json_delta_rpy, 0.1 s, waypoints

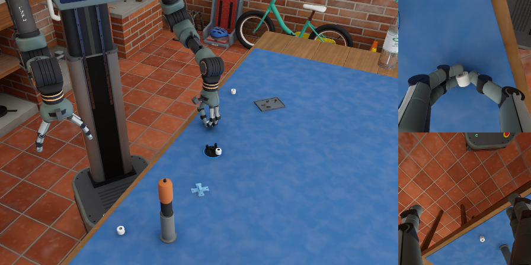R 417 -229 184, 0 0 -100, 0 100 0, 126, tips 0 -75 146, 12 74 147, -12 74 147. L 342 310 20, 7 -10 -99, -98 -17 -6, 11, tips 0 14 144, 12 -10 144, -12 -17 146. Base. Camera 1409 -303 924, -70 38 -61, 47 88 1

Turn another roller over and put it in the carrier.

{"right": {"position": {"x": 0.3, "y": 0.3, "z": 0.0}}, "left": {"position": {"x": -1.3, "y": 2.0, "z": 3.3}, "rotation": {"roll": -14.6, "pitch": -8.2, "yaw": 0.8}, "grip": 0.00, "thumb": {"thumb_x": 0.0, "thumb_y": -6.7, "thumb_z": -1.7}, "index": {"index_x": 0.0, "index_y": 1.1, "index_z": -0.2}, "middle": {"middle_x": 0.0, "middle_y": 10.5, "middle_z": -3.4}}, "base": {"forward": -0.1, "left": 0.4, "turn_left": 0.0}}
